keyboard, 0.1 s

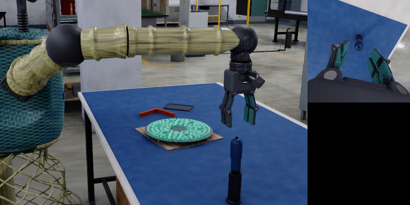R 251 374 1137, 2 100 0, -96 2 -28, 62. Base. Camera 646, 0 27 96, 100 0 0

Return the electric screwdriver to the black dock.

> r2
